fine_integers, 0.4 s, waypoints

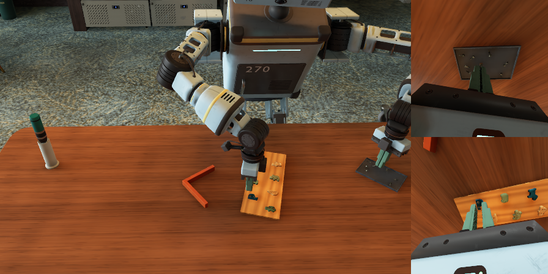R 568 -123 62, 1 2 -100, -97 25 0, 12. L 455 353 42, 6 -9 -99, 85 52 0, 2. Base. Camera 1353 -278 893, -78 1 -63, 2 100 0
56795,-12336,6207,-19150,24702,152,1217,45492,35301,4201,14953,26579,-725,184,0,0,0

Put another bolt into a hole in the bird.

55748,-11568,7022,-19303,24067,1055,1217,45868,31720,4950,19905,22410,-1253,0,0,0,0
